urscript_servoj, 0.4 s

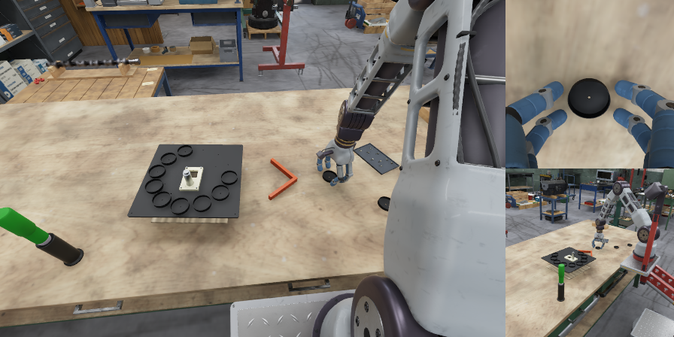R joints 17 44 112 0 24 -35, 774 -147 20, 0 0 -100, 95 31 0, 57, tips 19 -37 146, 18 36 146, -18 36 146, -18 -36 146. Torso joints 405. Base. Head -5 48. Camera 292 183 614, 67 -6 -74, -9 -100 0
servoj([0.2907, 0.7733, 1.9556, -0.0006, 0.4151, -0.6116])
rq_move(140)
set_thumb([0.019, -0.037, 0.146])
set_index([0.018, 0.036, 0.146])
set_middle([-0.018, 0.036, 0.146])
set_ring([-0.018, -0.036, 0.146])
set_torso([0.405])
set_base([0.000, 0.000, 0.0000])
set_head([-0.0907, 0.8376])

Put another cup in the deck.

servoj([0.2920, 0.7818, 1.9541, 0.0029, 0.4084, -0.6164])
rq_move(139)
set_thumb([0.019, -0.036, 0.147])
set_ring([-0.018, -0.037, 0.146])
